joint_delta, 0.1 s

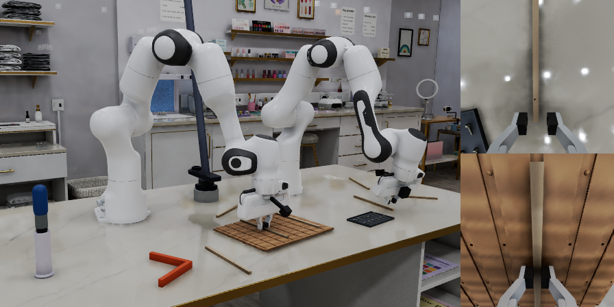R joints 30 27 9 137 -16 16 45, 430 -39 26, 0 0 -100, 12 -99 0, 9. L joints -2 26 -16 133 -1 40 -23, 476 524 37, -34 3 -94, 11 99 0, 24. Camera 1574 -923 509, -82 54 -17, 55 84 1

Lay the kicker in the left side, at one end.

R501500499501499499500491 L498516504494505490499500
